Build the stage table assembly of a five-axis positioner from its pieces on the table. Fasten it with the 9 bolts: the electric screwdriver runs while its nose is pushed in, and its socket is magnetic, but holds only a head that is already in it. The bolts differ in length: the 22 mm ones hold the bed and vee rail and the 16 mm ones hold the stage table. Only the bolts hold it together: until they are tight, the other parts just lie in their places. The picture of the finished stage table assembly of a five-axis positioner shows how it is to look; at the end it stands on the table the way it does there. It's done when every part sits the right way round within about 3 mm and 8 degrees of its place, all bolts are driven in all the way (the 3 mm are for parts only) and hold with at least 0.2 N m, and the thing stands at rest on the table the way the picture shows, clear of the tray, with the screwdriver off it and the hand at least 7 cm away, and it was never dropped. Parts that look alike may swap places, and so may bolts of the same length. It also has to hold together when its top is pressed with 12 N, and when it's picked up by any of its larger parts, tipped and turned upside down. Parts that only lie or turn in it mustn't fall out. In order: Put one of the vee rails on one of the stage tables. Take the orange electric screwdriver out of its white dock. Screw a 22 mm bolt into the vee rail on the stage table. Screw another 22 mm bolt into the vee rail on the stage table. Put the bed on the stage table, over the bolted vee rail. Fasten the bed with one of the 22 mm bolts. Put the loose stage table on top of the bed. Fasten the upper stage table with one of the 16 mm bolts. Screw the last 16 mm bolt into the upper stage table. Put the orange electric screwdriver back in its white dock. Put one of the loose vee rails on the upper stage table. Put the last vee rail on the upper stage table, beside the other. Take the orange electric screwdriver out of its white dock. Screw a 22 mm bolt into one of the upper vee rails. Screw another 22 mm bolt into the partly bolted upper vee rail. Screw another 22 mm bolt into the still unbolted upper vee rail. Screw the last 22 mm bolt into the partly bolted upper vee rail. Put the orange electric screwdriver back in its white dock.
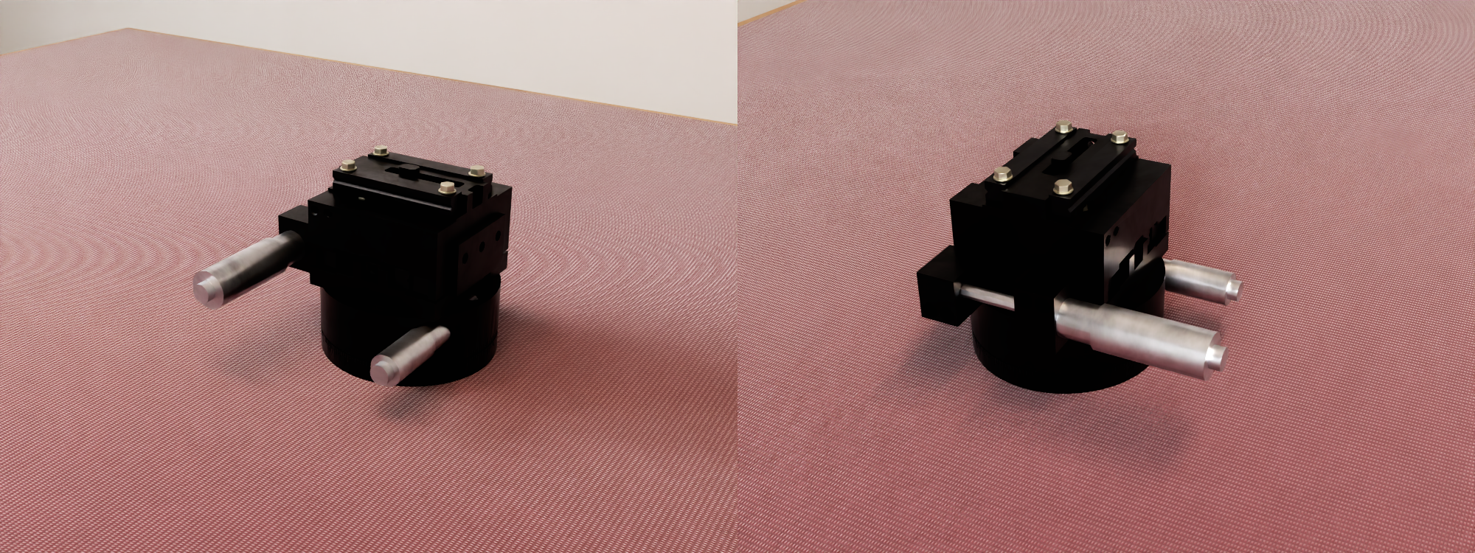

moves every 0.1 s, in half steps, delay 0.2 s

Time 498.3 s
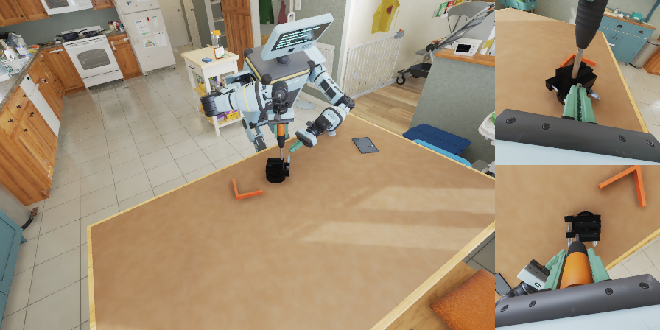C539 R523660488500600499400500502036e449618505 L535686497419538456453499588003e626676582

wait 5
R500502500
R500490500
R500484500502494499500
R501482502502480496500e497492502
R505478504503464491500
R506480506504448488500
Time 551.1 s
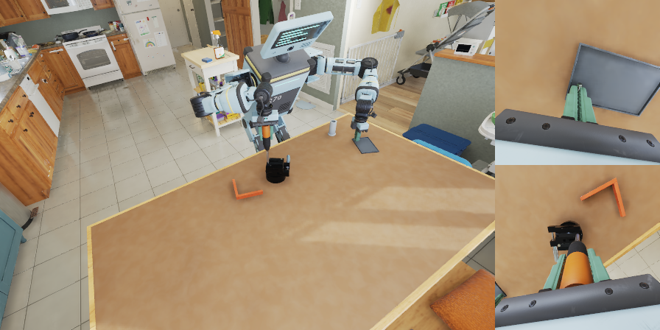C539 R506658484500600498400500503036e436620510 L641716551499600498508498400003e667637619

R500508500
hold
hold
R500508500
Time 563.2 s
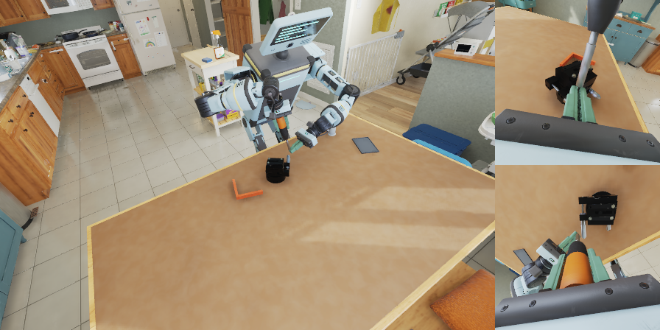C539 R527652493523597511403523504036e442619507 L536687497418539458453499589003e630658579

hold
L500500500
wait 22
L500500500500498500515
L500500500500498500512
L500500500500500500500
hold
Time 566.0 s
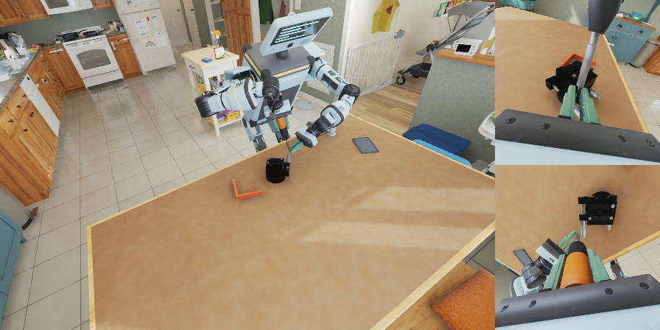C539 R527652493523597512403523504036e443618507 L536687497418538457453499588016e630658579

L501500502
L513494509
R501496497 L530488517
R496490486495500508500 L547478525
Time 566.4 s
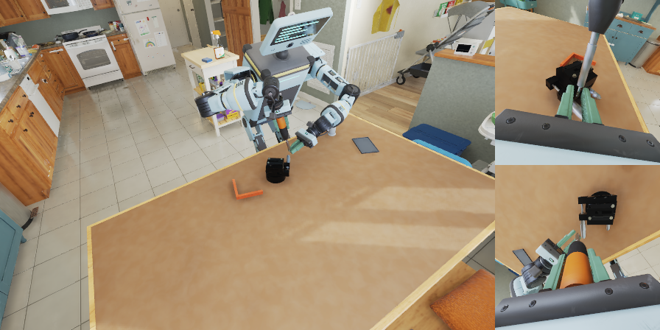C539 R527652493523597512403523504036e443618507 L536687497418539457453499588015e630658579

R490484470489500516500 L558472531500500500540
R485482455486500523500 L563464535500500500540
R480486446485500529500 L564458537500502500540
R484502460488500522500 L560458535500502500530
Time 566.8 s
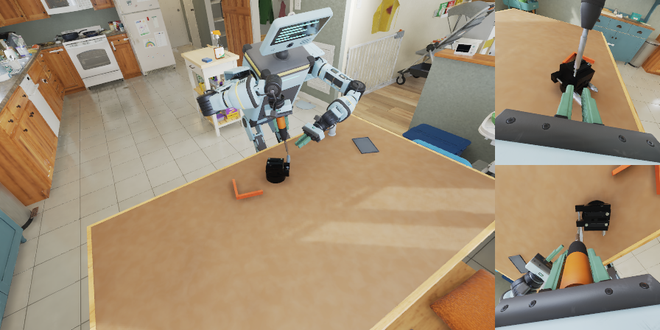C539 R525650488514599507401514503036e445617506 L547682503419539457452499588023e639656585

R493518481491500513500 L555464534e544478543
R496516493 L543470530
L530478521
R498498501500500500500 L516488511
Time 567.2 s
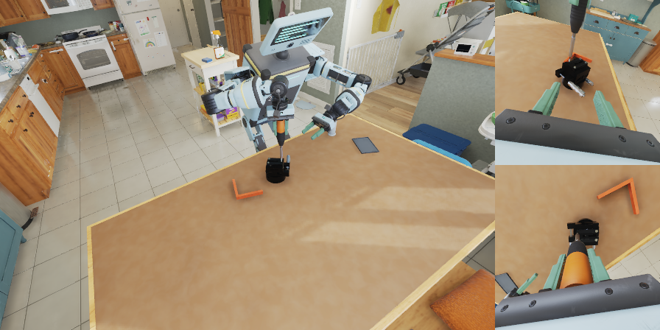C539 R522652481500600499400500503036e451615504 L560673511419539457453499588060e650651595

R500498500 L507496503
hold
hold
hold
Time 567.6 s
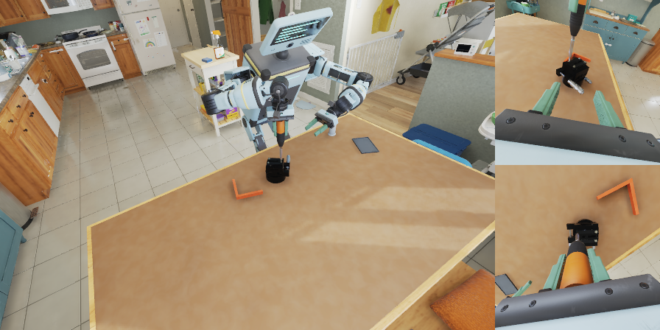C539 R522652481500600499400500503036e451615504 L563671513418539457453499588060e654650599

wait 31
R498498501
R497500499
R496502498
R499504498
R500506500
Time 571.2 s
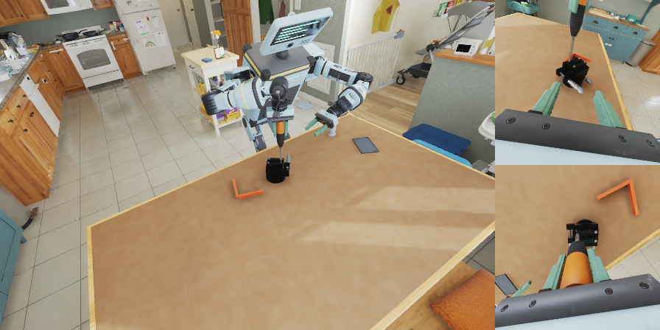C539 R522652481500600499400500503036e451615504 L563671513418539457453499588060e654650599

R500504500
R500502500
R501502502
R501502502
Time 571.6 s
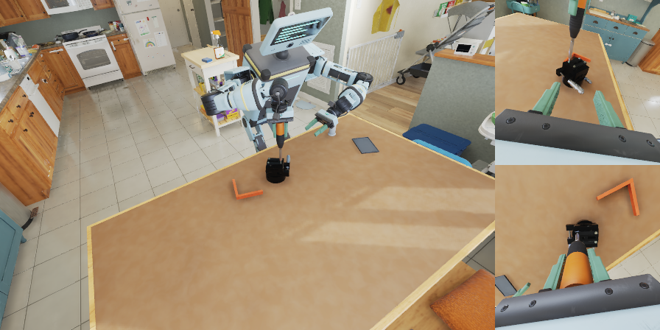C539 R522654480500600499400500503036e450616504 L563671513418539457453499588060e654650599

hold
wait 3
R500500500
R500504500
R499510503
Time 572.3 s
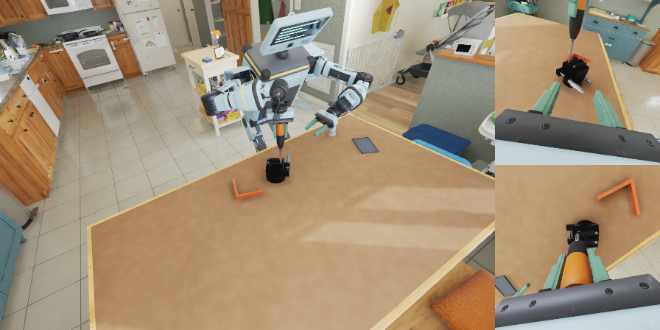C539 R522655481500600499400500503036e450616504 L563671513418539457453499588060e654650599

R499512503
R500510500
R501510497
R501514497 L500500500
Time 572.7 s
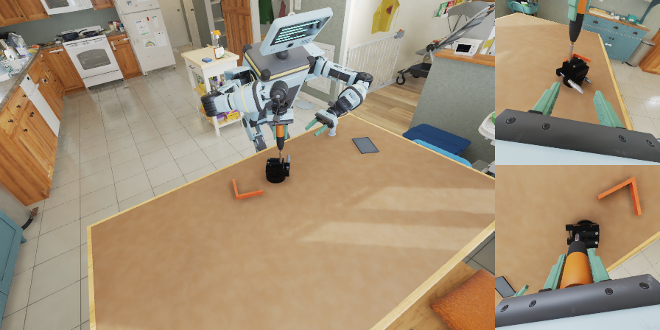C539 R522657481500600499400500503036e450617504 L563671513418539457453499588060e654650599

hold
R500508500
hold
R500510500
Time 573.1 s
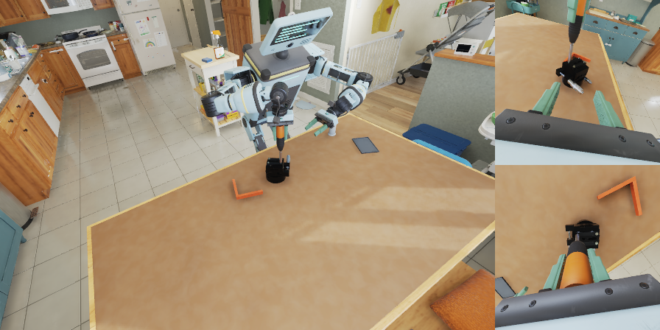C539 R522658481500600499400500503036e450618504 L563671513418539457453499588060e654650599

hold
hold
hold
hold
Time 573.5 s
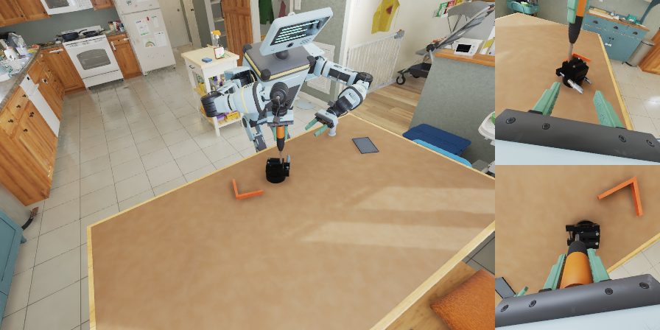C539 R522658481500600498400500503036e450618504 L563671513418539457453499588060e654650599

R500510500
hold
hold
R499508498
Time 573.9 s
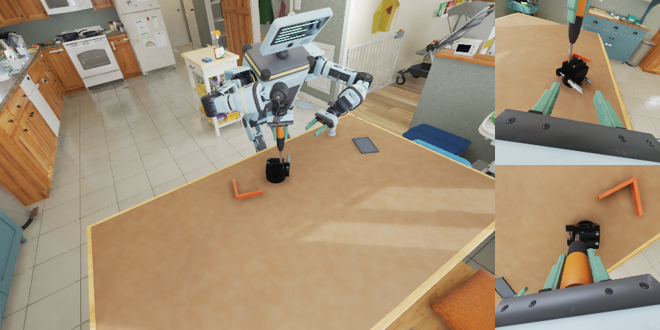C539 R522658481500600498400500503036e450618504 L563671513418539457453499588060e654650599

hold
hold
R499510498
hold
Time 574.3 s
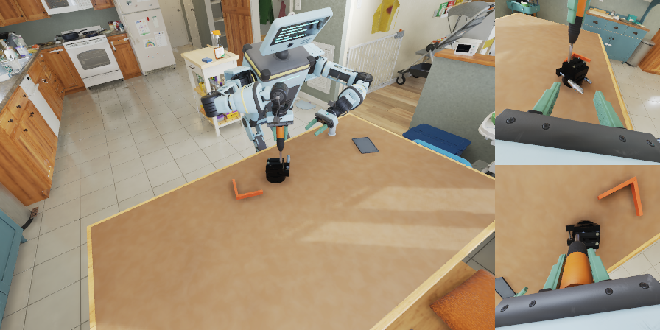C539 R522658481500600499400500502036e450618504 L563671513418539457453499588060e654650599

hold
hold
hold
R500510500
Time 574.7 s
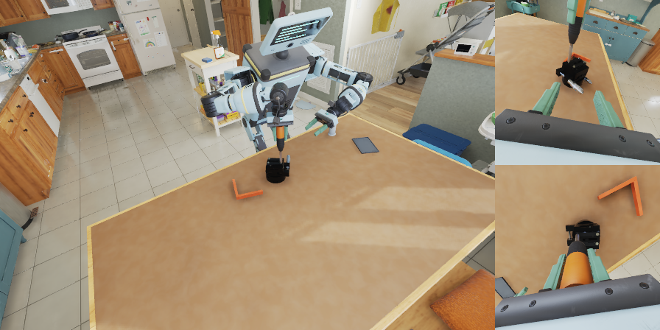C539 R522658481500600499400500502036e450618504 L563671513418539457453499588060e654650599

hold
hold
hold
R497510499
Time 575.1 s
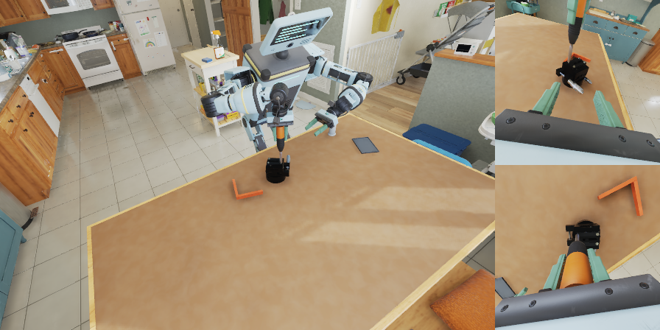C539 R522658481500600498400500503036e450618504 L563671513418539457453499588060e654650599

hold
R499510498
hold
hold
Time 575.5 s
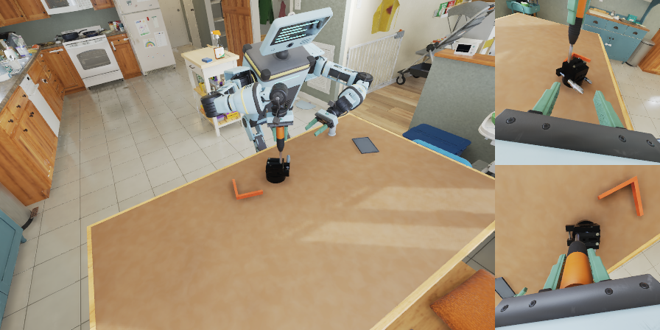C539 R522659481501600498400501502036e449618504 L563671513418539457453499588060e654650599

hold
R500510500
hold
hold
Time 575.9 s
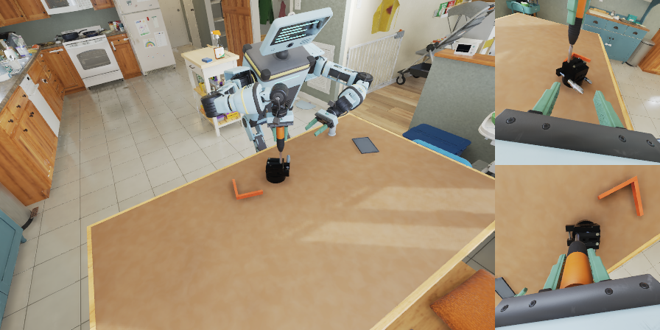C539 R522659481500600499400500502036e450618504 L563671513418539457453499588060e654650599

hold
hold
R499510498
hold
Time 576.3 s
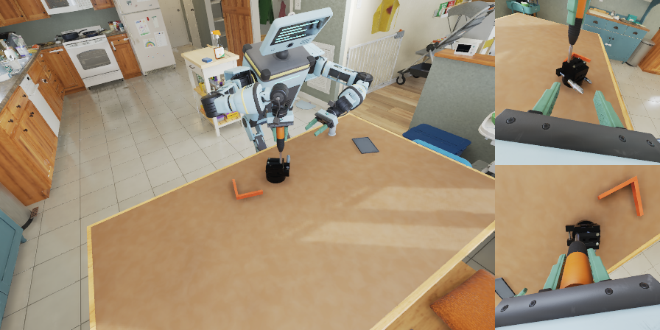C539 R522659481500600498400500503036e450618504 L563671513418539457453499588060e654650599

hold
hold
hold
R499510498
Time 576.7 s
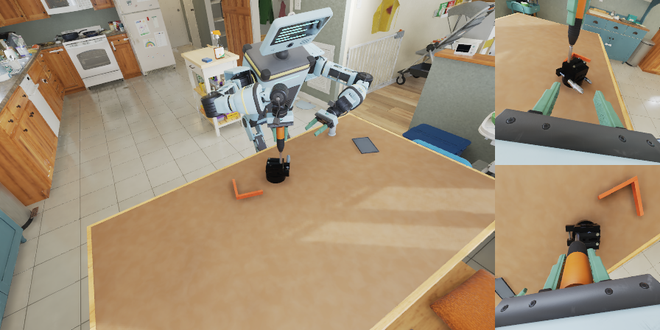C539 R522659481500600499400500502036e450618504 L563671513418539457453499588060e654650599

hold
R499510498
hold
R497510499
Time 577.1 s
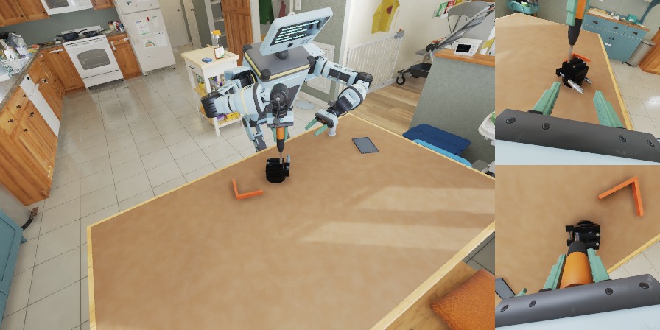C539 R522659481500600499400500502036e450618504 L563671513418539457453499588060e654650599

hold
hold
R500510500
hold
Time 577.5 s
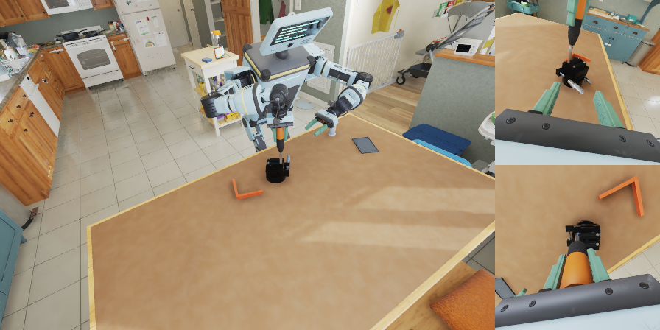C539 R522659481501600499400501502036e449619504 L563671513418539457453499588060e654650599

hold
hold
hold
hold
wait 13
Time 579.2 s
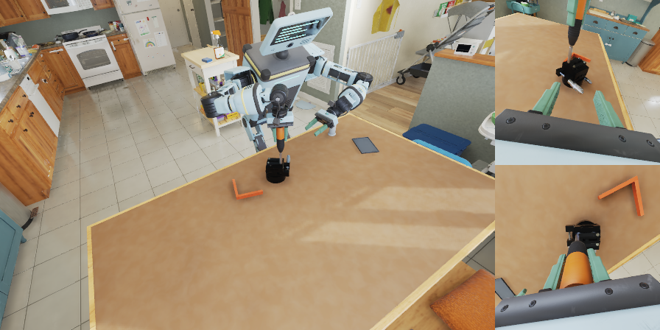C539 R522660481500600498400500503036e450619504 L563671513418539457453499588060e654650599

hold
hold
hold
hold
